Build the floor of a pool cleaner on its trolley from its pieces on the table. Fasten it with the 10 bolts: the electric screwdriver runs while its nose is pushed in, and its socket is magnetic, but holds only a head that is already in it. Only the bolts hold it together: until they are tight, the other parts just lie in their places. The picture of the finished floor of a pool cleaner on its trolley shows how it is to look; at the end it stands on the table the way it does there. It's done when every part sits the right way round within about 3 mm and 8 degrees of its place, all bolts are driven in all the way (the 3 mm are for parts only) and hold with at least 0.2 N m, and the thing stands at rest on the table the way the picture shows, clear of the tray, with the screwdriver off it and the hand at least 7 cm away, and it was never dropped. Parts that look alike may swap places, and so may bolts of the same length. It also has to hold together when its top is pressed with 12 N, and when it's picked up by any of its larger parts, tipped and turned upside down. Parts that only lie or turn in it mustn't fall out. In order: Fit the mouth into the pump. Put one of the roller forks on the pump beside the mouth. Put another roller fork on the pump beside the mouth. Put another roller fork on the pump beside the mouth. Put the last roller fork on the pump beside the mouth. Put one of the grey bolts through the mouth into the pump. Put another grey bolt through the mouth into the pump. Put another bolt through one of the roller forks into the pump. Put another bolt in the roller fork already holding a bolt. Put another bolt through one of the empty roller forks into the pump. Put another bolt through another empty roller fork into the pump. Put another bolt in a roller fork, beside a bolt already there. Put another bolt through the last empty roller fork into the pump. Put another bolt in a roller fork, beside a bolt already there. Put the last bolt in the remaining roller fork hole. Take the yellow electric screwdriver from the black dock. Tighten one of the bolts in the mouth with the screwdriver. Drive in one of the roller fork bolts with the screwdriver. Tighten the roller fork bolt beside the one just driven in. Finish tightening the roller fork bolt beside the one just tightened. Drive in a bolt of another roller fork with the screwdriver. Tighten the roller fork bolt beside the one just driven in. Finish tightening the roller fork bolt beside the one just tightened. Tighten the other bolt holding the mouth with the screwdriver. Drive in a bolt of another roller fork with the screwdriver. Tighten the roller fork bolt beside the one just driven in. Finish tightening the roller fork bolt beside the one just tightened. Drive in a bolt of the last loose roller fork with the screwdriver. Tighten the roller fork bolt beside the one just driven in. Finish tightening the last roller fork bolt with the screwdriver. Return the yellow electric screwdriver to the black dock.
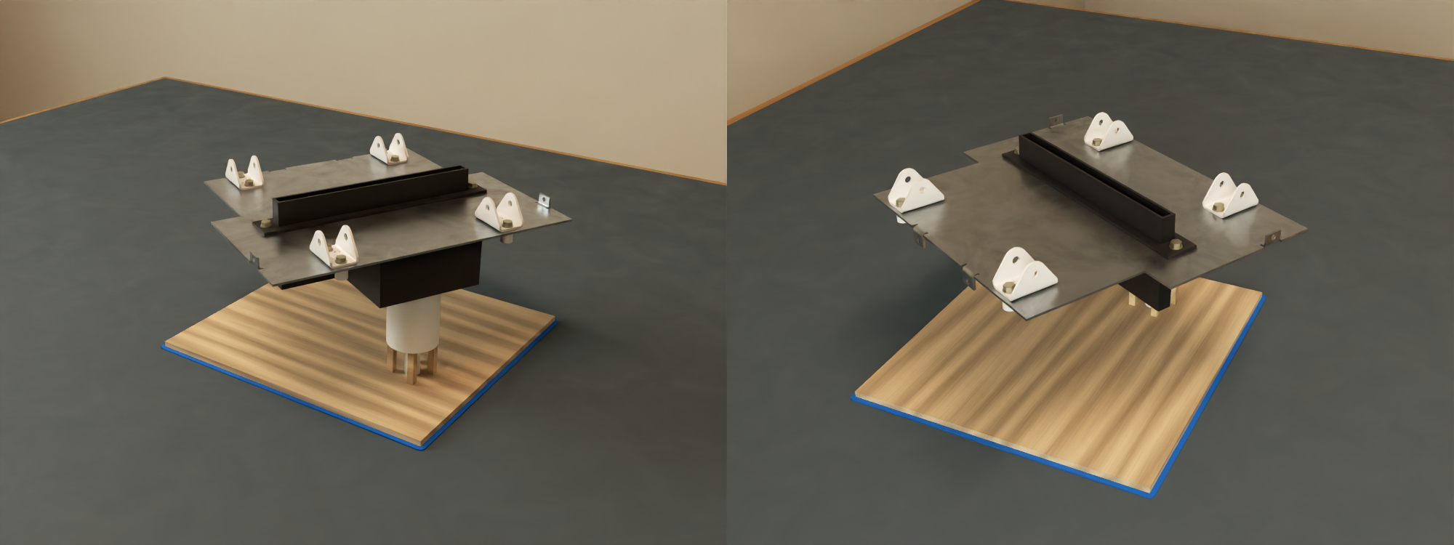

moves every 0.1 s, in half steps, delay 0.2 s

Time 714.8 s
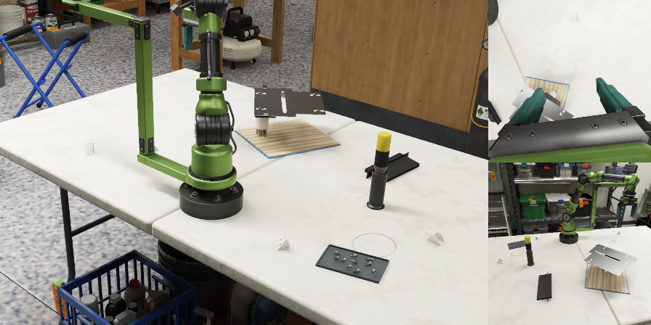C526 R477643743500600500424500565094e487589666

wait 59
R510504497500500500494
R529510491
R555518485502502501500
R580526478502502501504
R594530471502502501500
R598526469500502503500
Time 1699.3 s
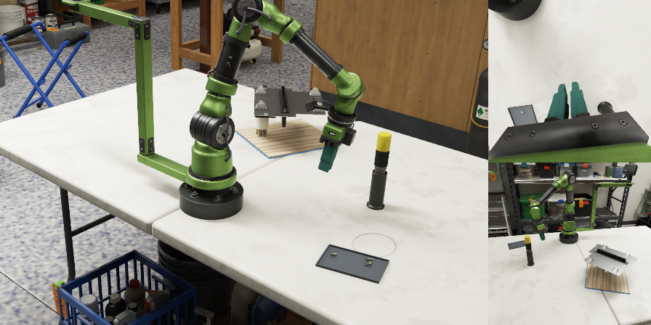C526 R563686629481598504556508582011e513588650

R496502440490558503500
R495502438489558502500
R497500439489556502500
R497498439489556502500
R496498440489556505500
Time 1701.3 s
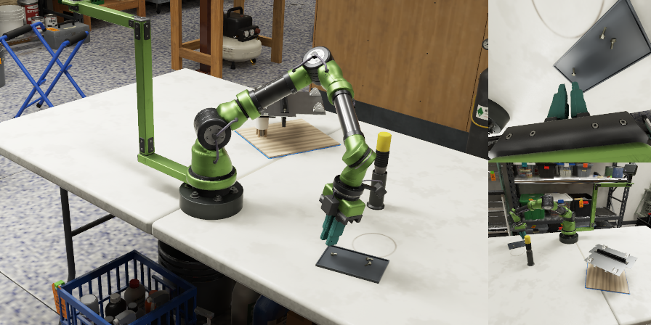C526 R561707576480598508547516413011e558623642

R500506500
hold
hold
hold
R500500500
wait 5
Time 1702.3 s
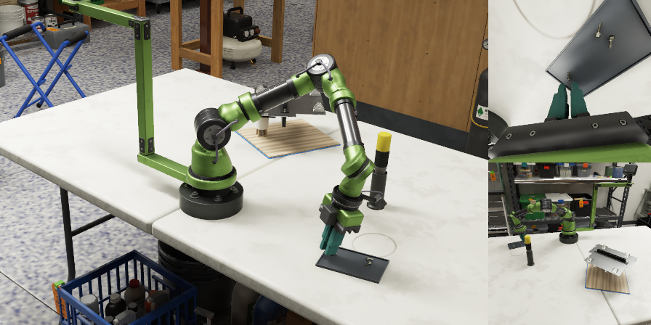C526 R561710575480598507546516412011e559624642

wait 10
R500504500499506502500
R499512502498514503500
R499516502498514503500
R502514501
R502510501
hold
hold
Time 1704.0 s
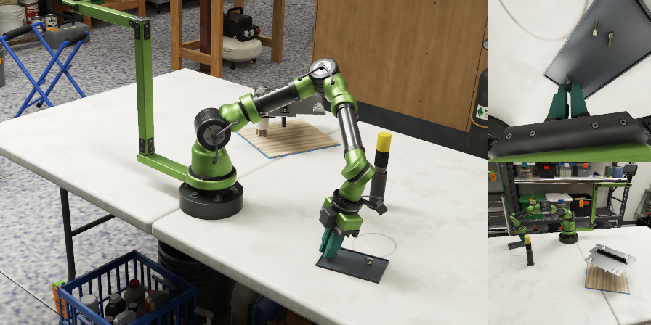C526 R561713576479597507538515409011e561627642

hold
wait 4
R498500499500500497500
R498500499501500496489
hold
R500500500501498498500
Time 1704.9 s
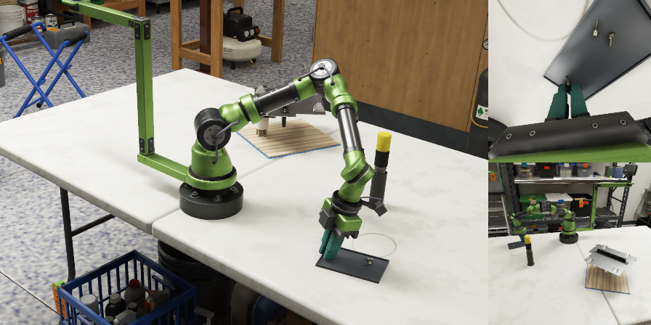C526 R561713575481598507539515409011e560627642

hold
hold
hold
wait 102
R500496500
R500478500
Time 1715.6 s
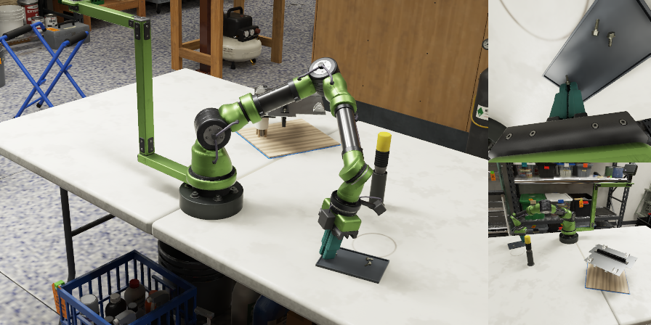C526 R561713575481598508540515409006e560627642

R499458504
R501440523498494503500
R502428546497488505500e469462561
R502424563495482507500
R501428574495480507500
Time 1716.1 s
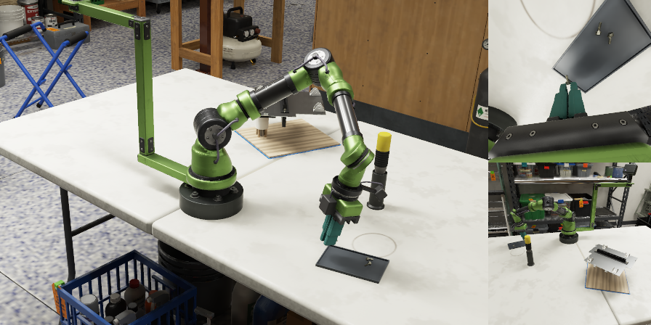C526 R561699582479598504545513412006e555619649

R502436583494480508500
R503446586494480508500
R504460591494478508500
R505474597495478507500
R504488604495480507500
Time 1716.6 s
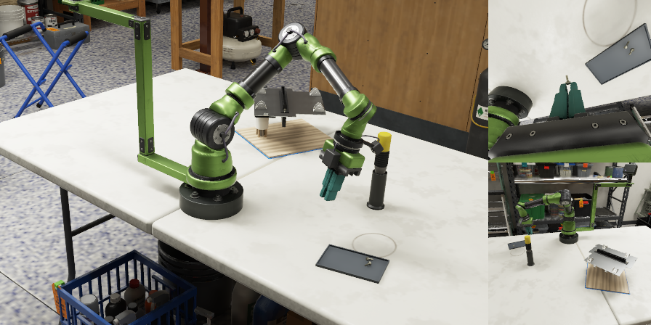C526 R561685602474596494559511420006e539611671

R506496608494480505500
R506500608493480507500
R508502606494480505500e439524565
R509502607492480504500
R509500607492480504500
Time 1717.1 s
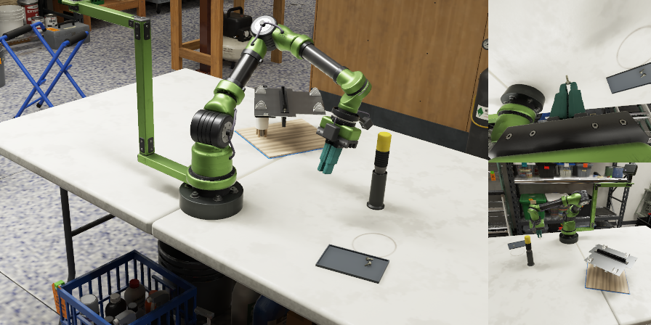C526 R562684630472594483573509432006e521613690

R506498608492480504500
R505496607493480503500
R500492606493480503500
R496486603493480503500
R489480601493478503500
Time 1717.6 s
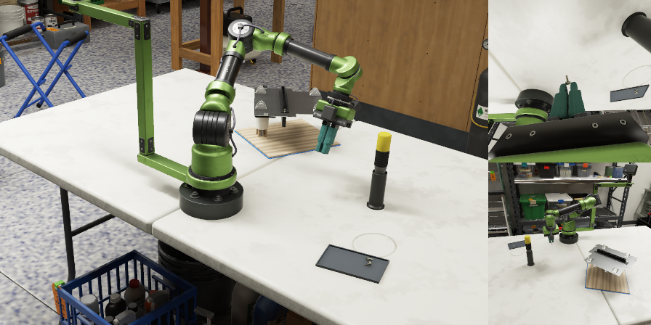C526 R563682662474591469585506448006e505619700

R485472600493478503500
R480466596492480501500
R474462595492480501500
R470460594492480501500
R470462594492480501500
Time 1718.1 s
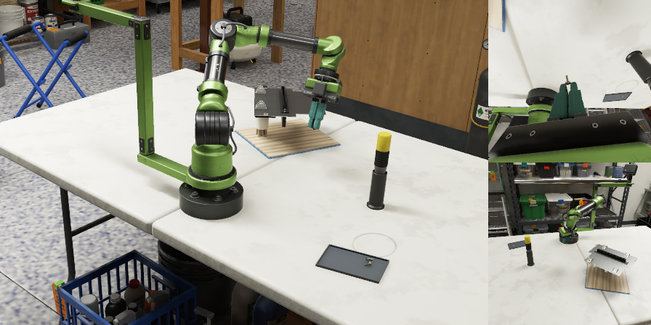C526 R558673688481588457594504466006e493618702

R470464594492480501500
R470466594492480501500
R471476595493480500500
R471490595493480500500
R471506595491480499500
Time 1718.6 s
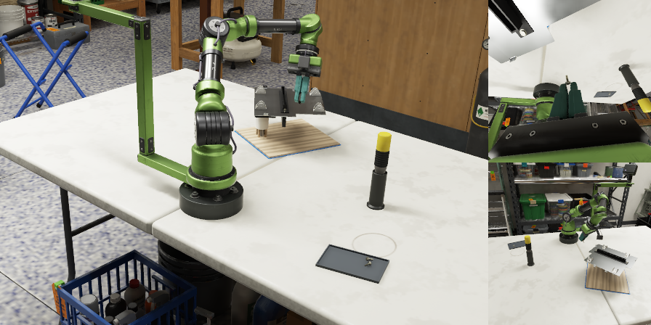C526 R550665711489585448598502482006e489618701

R474518592491480499500
R479528571493484500500
R486532547497490500500
R495530524
R500522507
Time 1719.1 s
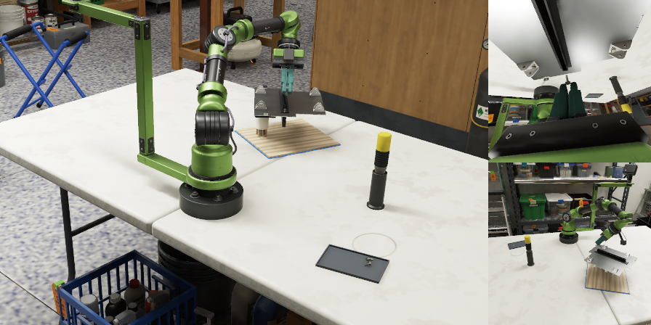C526 R543671732498581442600501498006e493626706

R502510501
R500504500
hold
hold
hold
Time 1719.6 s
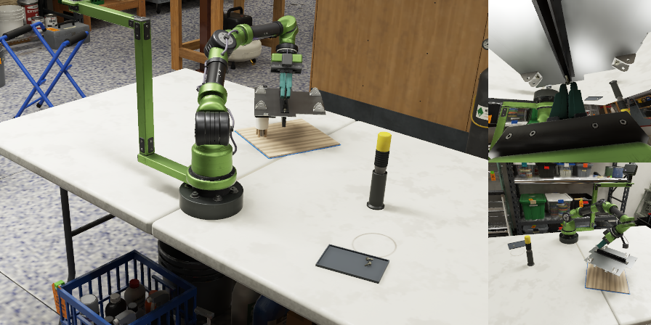C526 R543673732498581442600501498006e493628707

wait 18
R500502500498500499500
R500506500493500500500
R500510500492500501500
R501510498494500501500
R500506500
hold
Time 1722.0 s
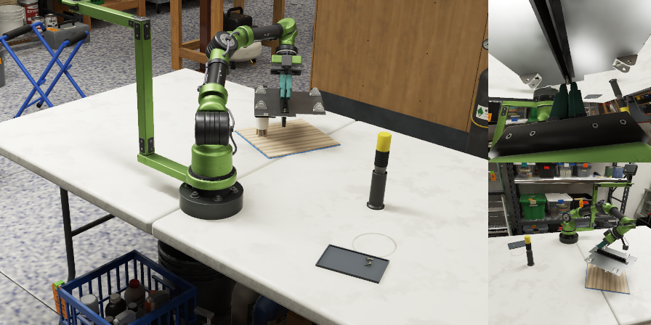C526 R543675732498579438600501498006e495629708

R500500500500500500515
R500500500500500500507
hold
hold
hold
hold
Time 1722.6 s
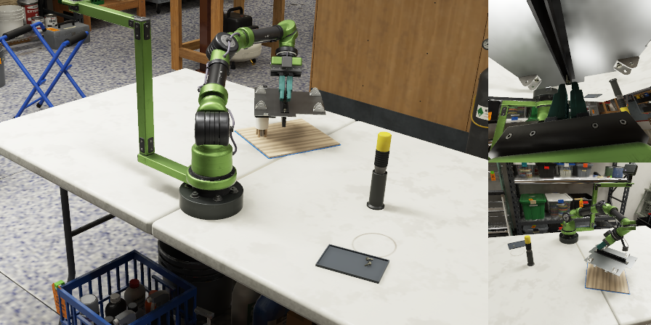C526 R543675732498579438600501498013e495630708

R500500500503500500500
R502496501513500499500
R500494503523498499500e464488496
R498496503530498499500
R498498503528500498500
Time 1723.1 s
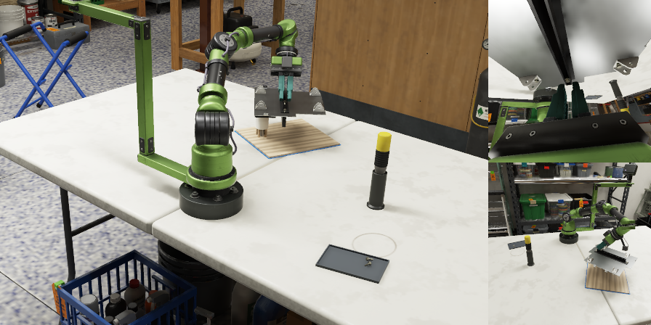C526 R543675733498584445600501498013e491628707

R500498503521500498500
hold
R499500502503500500500
hold
R500500500
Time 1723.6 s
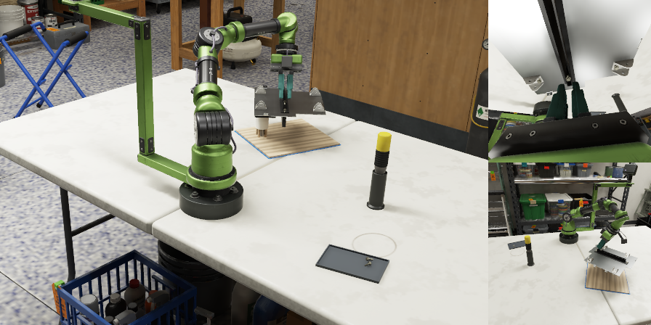C526 R543674733499591459600500499013e485626706

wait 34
R500500500500496500500
R503500500500484500500
R503500500500474500500
R503502500500468500500
R504502501500466500500
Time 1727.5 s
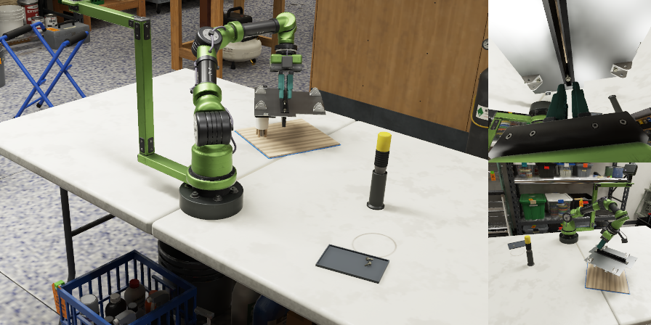C526 R543674733505591459599500512013e483625705

R503502502500466500500
R504502501500466500500
R503502502500464500500
R503502502500464500500
R503502502500466500500
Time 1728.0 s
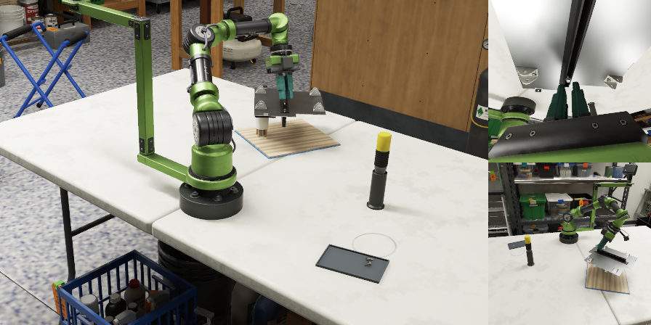C526 R545675734516591462592500540013e477622703

R503502502500472500500
R502506501500484500500
R501506498500494500500
R501504498
hold
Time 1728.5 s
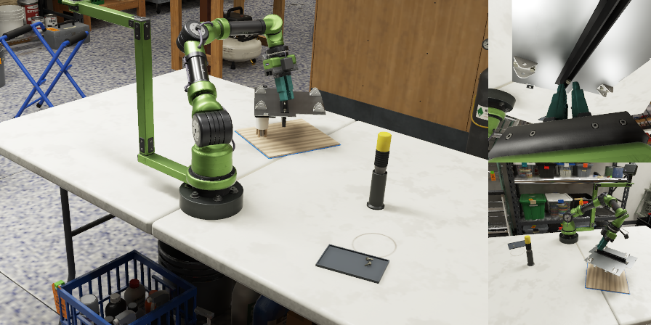C526 R545676734523591466581501558013e474620701

hold
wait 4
R499500502498498499500e502494497
R499500502497496498500
hold
R499500502498498499500
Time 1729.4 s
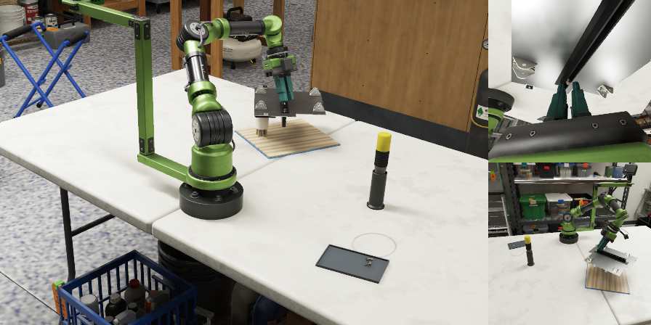C526 R545676734525591466580501559013e474620700

R500500500500500500486
R498500499500500500500
hold
hold
hold
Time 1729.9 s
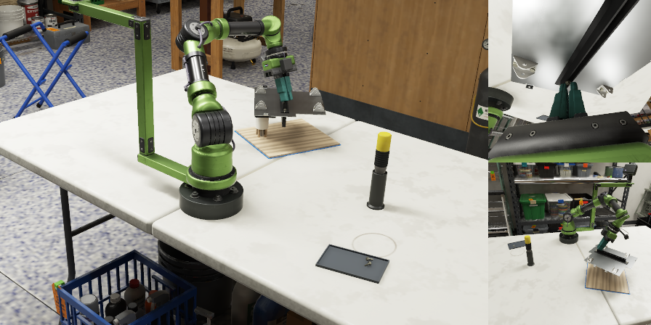C526 R545676734525590465580501560006e474620700

hold
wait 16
R502484501e511482491
R502464501e522468484
R505442506499496502500e530458475
R509428511499490502500
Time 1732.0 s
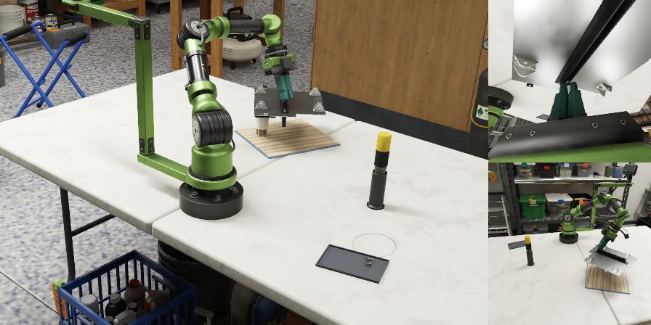C526 R545671734525590465580501560006e476616698

R519414518502482501500
R526408526502474501500
R530406531502472501500
R531408532500472500500
R534420534500472500500
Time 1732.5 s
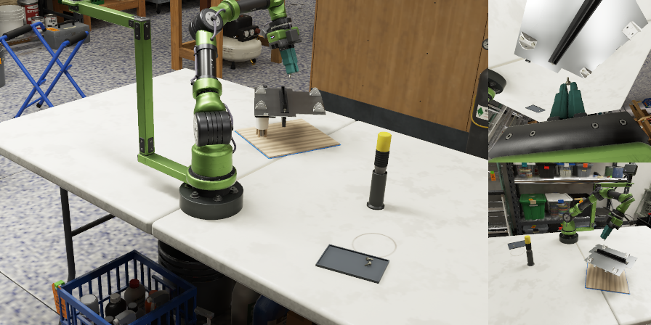C526 R551647741530591472566501575006e486610695

R536436536502474501500
R543458546507470497500
R562480564517462487500
R568506573519458484500
R557532568514462488500
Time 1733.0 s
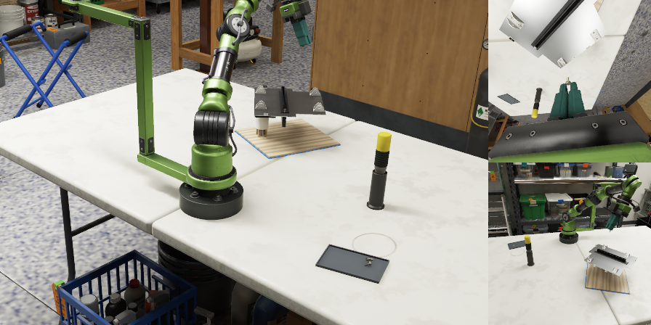C526 R561635752539591485545495589006e505615698

R543558553503470495500
R533584540495474504500
R527598531490476507500
R523600529488476506500
R523596526491478506500
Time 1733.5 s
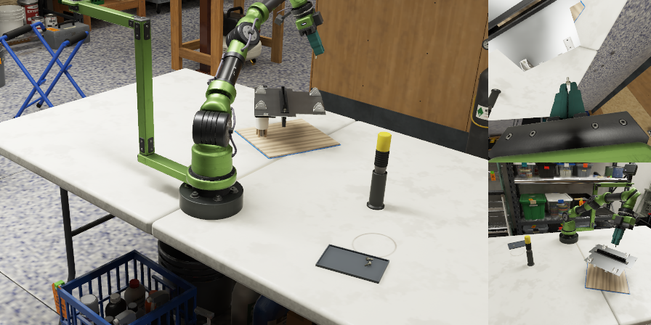C526 R573654765542591498517494598006e510622701

R521590522494480505500
R514578518494482505500
R507560510495490504500
R505544503496496502500
R502530501
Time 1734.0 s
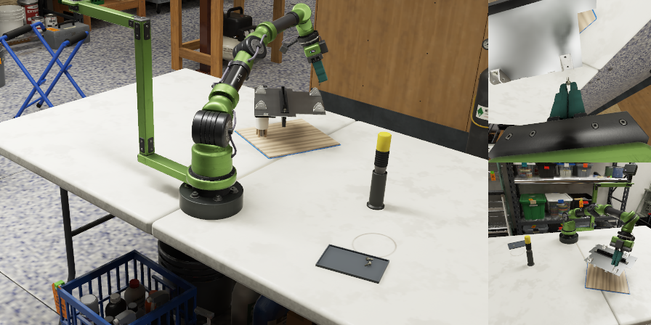C526 R577674770538592498502501600006e514631705

R500518500499500502500
R497506500
R500502500
hold
hold
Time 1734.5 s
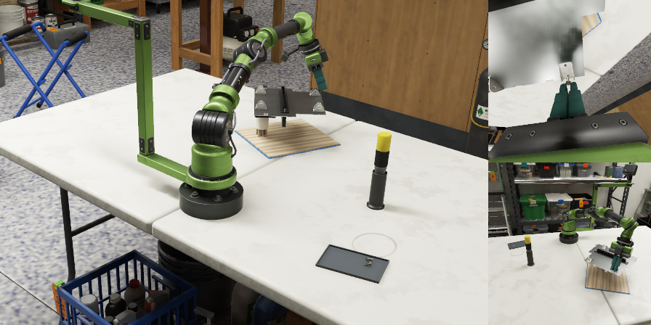C526 R577678770538593498502502600006e514633705

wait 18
R500500500501500498500
R499502502502502497500
hold
hold
hold
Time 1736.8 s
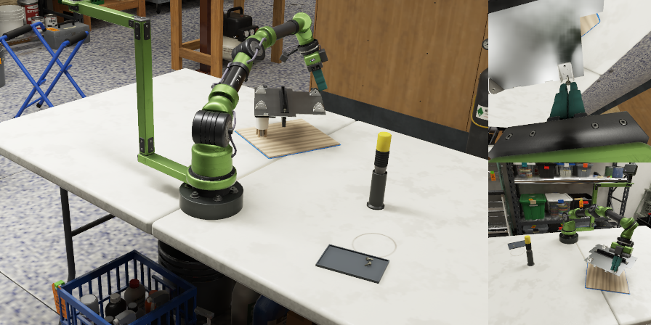C526 R577678770539592498503501600006e513632705

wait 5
R500504500
R500508500
hold
R497506500
hold
hold
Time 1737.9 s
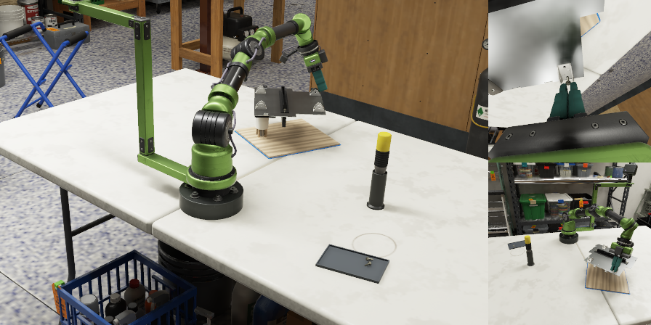C526 R577679770539592498503501600006e512632706

hold
hold
hold
hold
hold
R497504500
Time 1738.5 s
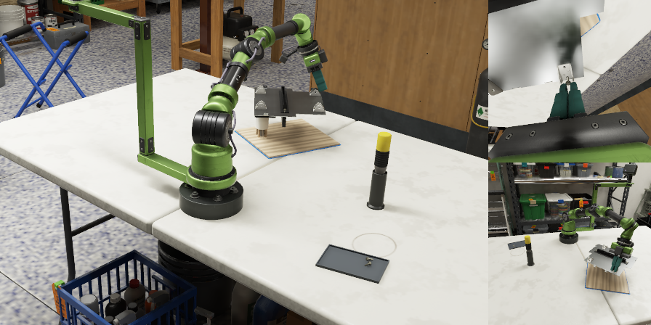C526 R577679770540592498503501600006e512632706

hold
R499502502
R499500502
R497500500
hold
R498498499
